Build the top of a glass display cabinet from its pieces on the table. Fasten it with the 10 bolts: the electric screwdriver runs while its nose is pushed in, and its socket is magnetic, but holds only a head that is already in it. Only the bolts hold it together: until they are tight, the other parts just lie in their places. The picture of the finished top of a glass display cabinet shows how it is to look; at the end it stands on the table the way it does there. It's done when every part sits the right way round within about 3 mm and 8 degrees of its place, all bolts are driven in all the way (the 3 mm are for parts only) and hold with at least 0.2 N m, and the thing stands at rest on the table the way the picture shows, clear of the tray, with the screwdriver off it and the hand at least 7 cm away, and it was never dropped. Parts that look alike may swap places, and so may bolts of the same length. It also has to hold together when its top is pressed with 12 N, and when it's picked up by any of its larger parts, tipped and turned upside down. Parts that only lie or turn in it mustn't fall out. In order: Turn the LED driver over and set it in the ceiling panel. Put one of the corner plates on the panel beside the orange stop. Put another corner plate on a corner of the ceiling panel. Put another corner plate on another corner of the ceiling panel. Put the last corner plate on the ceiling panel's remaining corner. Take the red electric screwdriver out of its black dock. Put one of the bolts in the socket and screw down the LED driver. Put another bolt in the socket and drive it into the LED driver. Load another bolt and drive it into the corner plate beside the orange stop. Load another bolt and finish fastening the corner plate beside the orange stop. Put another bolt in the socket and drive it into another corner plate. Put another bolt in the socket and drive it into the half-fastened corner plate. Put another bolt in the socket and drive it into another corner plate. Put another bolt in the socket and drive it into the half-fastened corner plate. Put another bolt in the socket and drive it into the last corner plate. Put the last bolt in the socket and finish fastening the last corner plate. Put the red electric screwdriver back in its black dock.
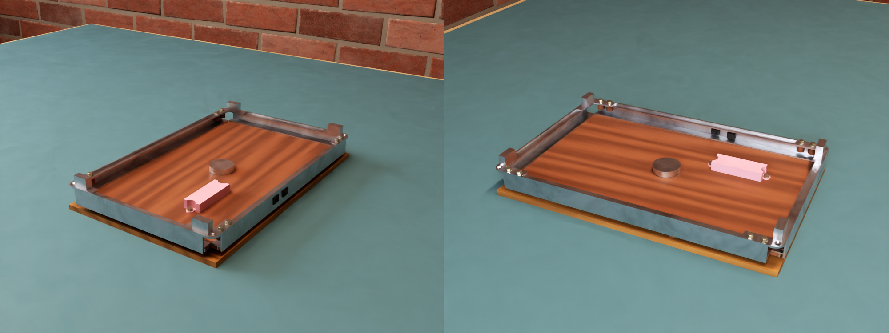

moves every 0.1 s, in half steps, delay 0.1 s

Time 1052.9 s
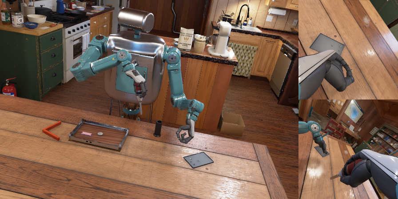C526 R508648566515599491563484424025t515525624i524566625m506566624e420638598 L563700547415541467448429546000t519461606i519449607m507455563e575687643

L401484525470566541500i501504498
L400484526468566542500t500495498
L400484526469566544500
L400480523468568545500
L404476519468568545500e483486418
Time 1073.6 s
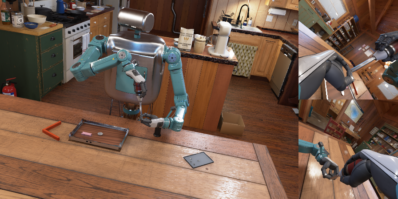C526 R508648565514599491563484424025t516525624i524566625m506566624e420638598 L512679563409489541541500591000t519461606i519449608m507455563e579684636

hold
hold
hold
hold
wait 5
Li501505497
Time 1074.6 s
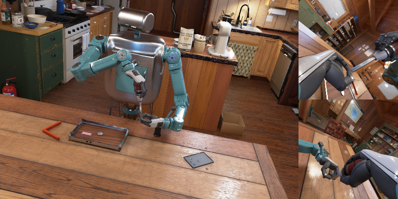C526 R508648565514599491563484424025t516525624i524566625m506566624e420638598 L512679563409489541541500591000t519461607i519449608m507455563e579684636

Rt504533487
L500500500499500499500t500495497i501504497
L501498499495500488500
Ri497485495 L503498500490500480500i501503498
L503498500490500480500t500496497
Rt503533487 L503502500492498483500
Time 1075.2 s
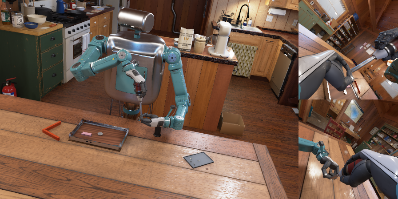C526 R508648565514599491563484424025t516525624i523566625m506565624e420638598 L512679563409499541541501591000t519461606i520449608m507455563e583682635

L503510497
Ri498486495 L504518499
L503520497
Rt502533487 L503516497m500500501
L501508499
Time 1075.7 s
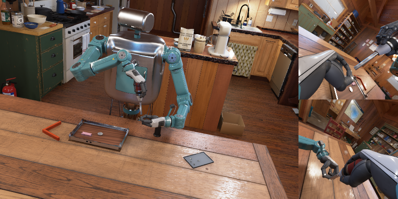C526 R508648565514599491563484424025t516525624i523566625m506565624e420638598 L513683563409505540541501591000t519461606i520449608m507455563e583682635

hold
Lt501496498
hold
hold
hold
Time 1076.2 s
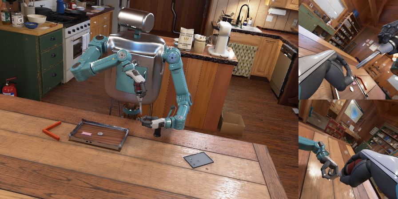C526 R508648565514599491563484424025t516525624i523566625m506565624e420638598 L513684563409505540541501591000t519461606i520449608m507455564e583682635

hold
Lt500494497i500504497
Lm500500499
Li501505497
Lt501494497
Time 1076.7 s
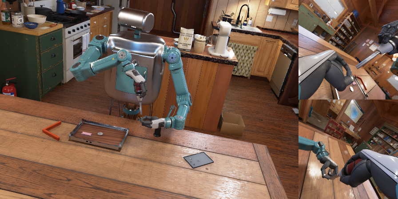C526 R508648565514599491563484424025t516525624i523566625m506565624e420638598 L513684563409505540541501591000t518461606i519449608m507455564e583682635

hold
Rt502533487
hold
hold
hold
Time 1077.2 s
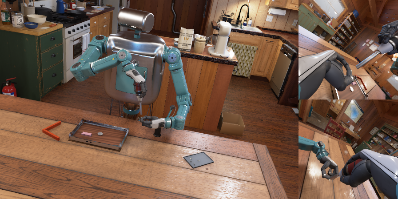C526 R508648565514599491563484424025t516525624i523566625m506565624e420638598 L513684563409505540541501591000t519461606i520449608m507455563e583682635

L500502500504508502500
Rt501533488i499486496 L497504500508520503500
L496504498512528505500
L496504498514530506500
L494504500515532508500
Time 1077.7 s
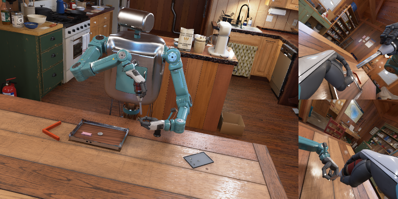C526 R508648565514599491563484424025t515525624i524566625m506566624e420638598 L513684563417498556556495583000t519461606i520449608m507455563e581680626

L496504501515534508500
Rt503533487m499487494 L496504501514534506500
L494502503514532506500
L493502501514528506500
L494502500512526505500
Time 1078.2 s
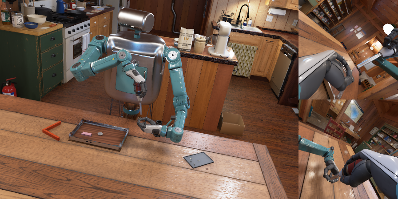C526 R508648565514599491563484424025t515525624i524566625m506566624e420638598 L512684564437484576578490562000t519461606i520449608m507455563e574676611

L496502501507518502500
L499500501503508500500
hold
L500500500
hold
hold
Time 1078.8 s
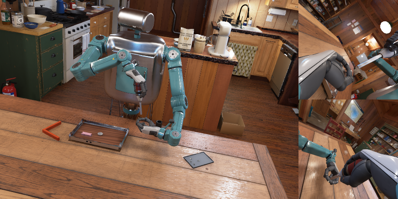C526 R508648565514599491563484424025t515525624i524566625m506566624e420638598 L512685564444480580583489555000t519461606i520449608m507455563e571674606

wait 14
Lt501493496
Rt504533487
hold
hold
Rt503533487
hold
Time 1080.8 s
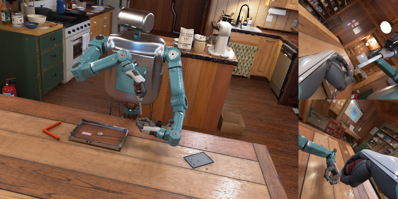C526 R508648565514599491563484424025t515525624i524566625m506565624e420638598 L512685564444480580583489555000t519460606i520449608m507455563e571674606

hold
hold
Li500505498
hold
hold
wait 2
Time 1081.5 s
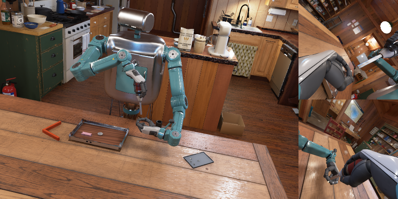C526 R508648565514599491563484424025t515525624i524566625m506565624e420638598 L512685564444480580583489555000t519461606i519449608m507455563e571674606

hold
hold
hold
Li501505497
hold
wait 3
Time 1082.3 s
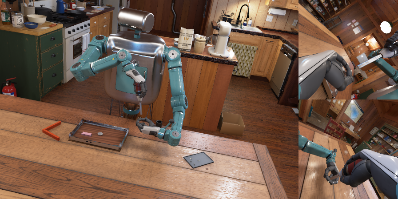C526 R508648565514599491563484424025t515525624i524566625m506565624e420638598 L512685564444480580583489555000t519460606i520449608m507455563e571674606

hold
hold
hold
hold
hold
hold
Rt502533487
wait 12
Lt502494496
Ri498486495
hold
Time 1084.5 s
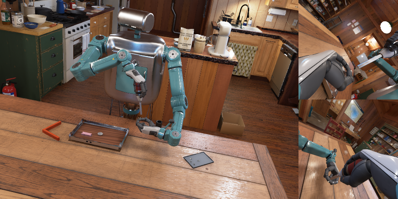C526 R508648565514599491563484424025t515525624i524566625m506566624e420638598 L512685564444480580583489555000t519461606i520449608m507455563e571674606

hold
Rt503533487
hold
hold
L501496499
L503492497
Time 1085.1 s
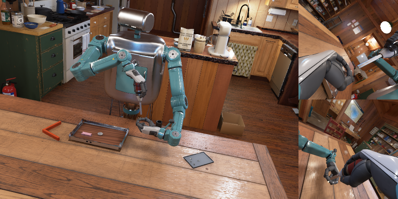C526 R508648565514599491563484424025t515525624i523566625m506565624e420638598 L512684564444480580583489555000t519461606i520449608m507455563e571674606

L503486497t500494497
L502484496
L503486494
L504486496i501505496
L503488497
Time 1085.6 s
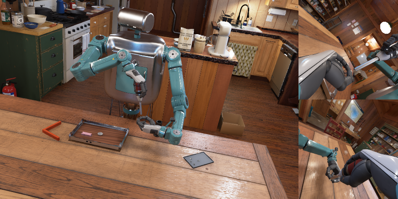C526 R508648565514599491563484424025t515525624i523566625m506565624e420638598 L513681563444480580583489555000t519461607i520449608m507455563e572674606

L501490499
L501492499i500505497
Lt499495497
L500498500
L499498501
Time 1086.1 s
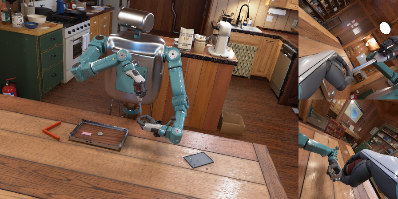C526 R508648565514599491563484424025t515525624i523566625m506565624e420638598 L513679563444480580583489555000t518460606i519450607m507455563e572673606

hold
L500500503
hold
L499500501
hold
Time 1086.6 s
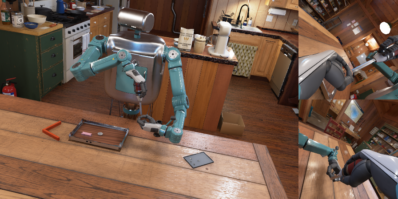C526 R508648565514599491563484424025t515525624i523566625m506565624e420638598 L513679563444480580583489555000t518460606i519450607m507455563e573674607

L499500501
L499500501499504499500
L499500501497512497500
L499498499496518496500
L499498499496520496500
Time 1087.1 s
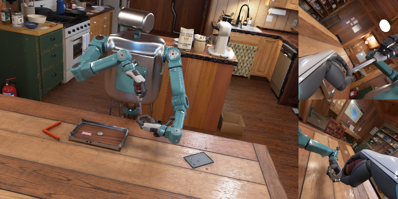C526 R508648565514599491563484424025t515525624i523566625m506565624e420638598 L513679563450483585586488549000t518460606i519450607m507455563e571671603

L497498500499514496500
hold
L500500500500502500500
hold
L500500500
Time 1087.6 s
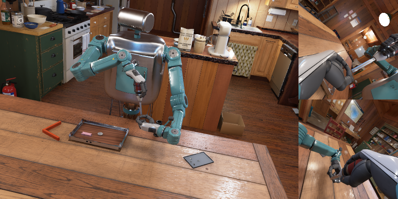C526 R508648566514599491563484424025t515525624i523566625m506565624e420638598 L513679563455484588589487543000t518460606i519450607m507455563e569669600

hold
hold
Rm501487494
hold
hold
Rm499487495
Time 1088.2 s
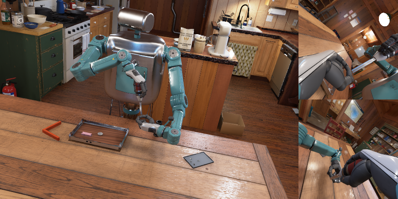C526 R508648565514599491563484424025t515525624i524566625m507566624e420638598 L513679563455484588589487543000t518460606i519450607m507455563e569669599

hold
hold
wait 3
Rt504533487
hold
L500500500499500499500t500495497
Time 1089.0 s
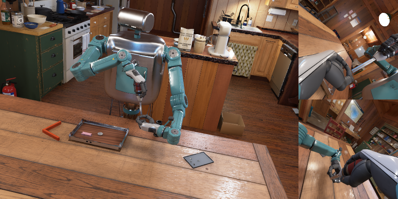C526 R508648565514599491563484424025t515525624i524566625m507566624e420638598 L513679563455484588589487543000t518460606i519450607m507455563e569669599

L501498499490502495500i501504498
L501498499481502491500t500496498
L500498497478502490500i501503498
L500500497482502492500i500503498
L503506497489502494500
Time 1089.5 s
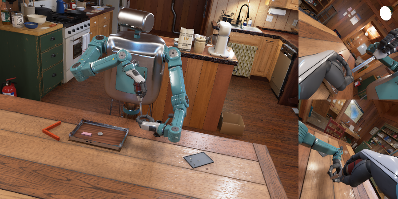C526 R508648565514599491563484424025t516525624i524566625m507566624e420638598 L513679563456498590589487544000t518460606i520450607m507455563e571668599

L504512499
L503516500
L503516500m500500501
L501512499t500497498
hold
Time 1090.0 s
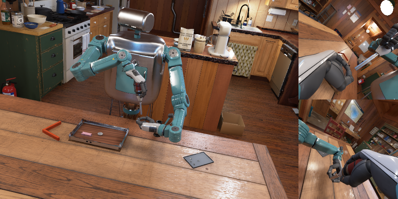C526 R508648565514599491563484424025t516525624i524566625m507566624e420638598 L514682563456501590589487544000t518460606i519450607m507455563e570667598

hold
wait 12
Rm499487494
hold
hold
hold
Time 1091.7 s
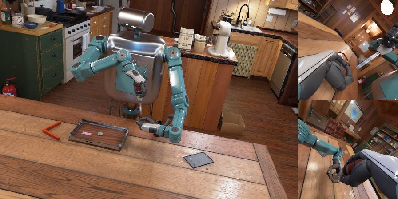C526 R508648565514599491563484424025t516525624i524566625m506566624e420638598 L514683563456501590589487543000t518460606i519450607m507455564e570667598

hold
hold
hold
hold
hold
hold
hold
hold
hold
hold
hold
hold
hold
hold
hold
hold
hold
hold
hold
hold
Rt503533487
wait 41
Rt502533487
Rm500487495
Ri498486496
hold
hold
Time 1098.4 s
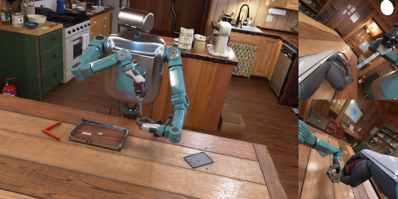C526 R508648565514599491563484424025t515525624i524566625m506566624e420638598 L514683563456501590589487543000t518460606i519450607m507455564e570667597

Rt503533487
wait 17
R494498500t504533487 L500504500497496497500m500501501
R473496503503504503500 L497520494485486484500t500499499i500499500m500500502
R450496507505506506500 L493540490473474470500t499503499i499494500m499501506e549512534
R433496509505508509500 L489554488465466459500t500506501i499491501m500503507
R423498510507508510500 L489562488459460451500t500506501m500501507
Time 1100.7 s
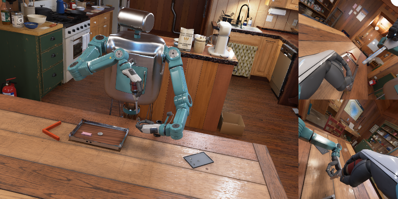C526 R499648567511599493561488422025t516525624i524566625m506566624e414637600 L512691560445525580577479560000t518462606i519445607m506457569e578669604

R416498511508510512500 L488570487455458447500m500500505
R412498513508510512500 L487572485453456445500m500500502
R413498511507510510500 L482568486455456447500m500499502
R417500510507510510500t503533487 L481564488456458451500
R426498508508508509500 L482560486458462457500e484532536
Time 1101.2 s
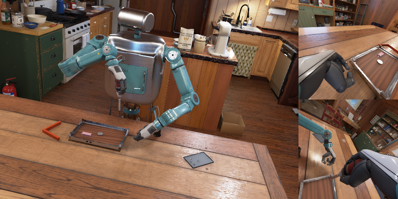C526 R476648570501600498554498416025t516525624i524566625m506566624e399636606 L508712555448577537538481591002t518466607i518441608m507457574e588673616

R434498508508506509500 L485556487464466460500
R444496507505506509500 L488550489469470466500
R454496506504506507500 L490540492475476472500
R473496503 L496524496484486482500
hold
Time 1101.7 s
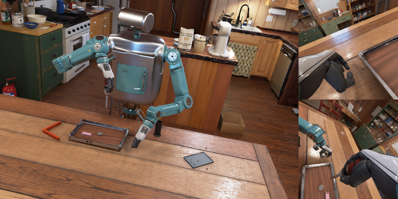C526 R463648571496600503550505414025t516525624i524566625m506566624e392634610 L505723552465594506514498599002t518466607i518441608m507456575e580680623

hold
hold
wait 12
Rt502533487
hold
hold
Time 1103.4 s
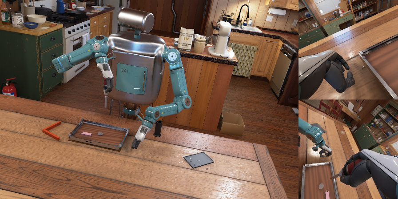C526 R462648571495600503550505414025t516525624i524566625m506566624e391634610 L506724551467594505512499599002t518466607i518441608m507456575e579681624

hold
hold
hold
Rt503533487
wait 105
L497500500
L493502501
L489502502
L489502502
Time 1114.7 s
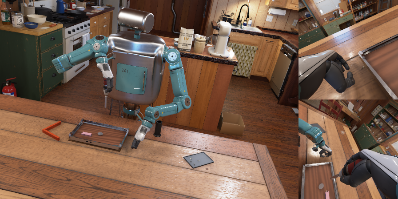C526 R462648571495600503550505414025t516525624i524566625m506566624e391634610 L505724552467594505513499599002t518466607i518441608m507456575e578682624

L490502501
L489502502
L489500502
L489502502
L489502502
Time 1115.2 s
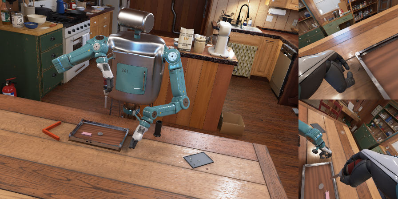C526 R462648571495600503550505414025t516525624i524566625m506566624e391634610 L502724552467594505512499599002t518466607i518441608m507456575e576682624

L487504501
L489504499500502500500
L490504501
L490504501
L490504504
